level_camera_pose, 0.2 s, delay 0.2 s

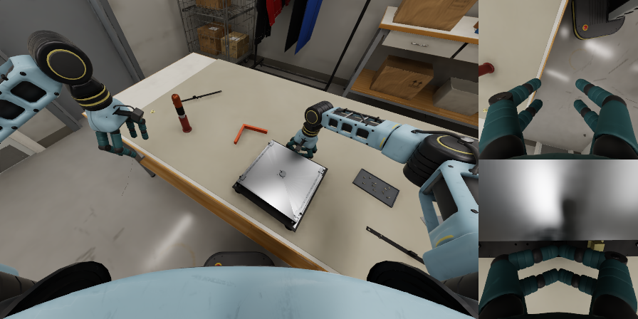R 264 568 428, 0 100 0, -79 0 61, 0, tips 19 -7 109, 19 7 110, -19 5 107, -19 -6 107. L -303 346 296, -1 100 0, -18 0 -98, 50, tips 19 33 131, 19 -33 131, -19 -33 131, -19 33 131. Base. Head 0 55. Camera 596, 0 82 57, 100 0 0
R566642357500600500421500561000t500500500i500500500m500500500r500500500 L424586324499600500482500402050t500500500i500500500m500500500r500500500 B500500500 E500500

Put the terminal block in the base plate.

R566643357500600500421500561000t500505496i500490492m500493495r500507495 L424586324500600500482500402050
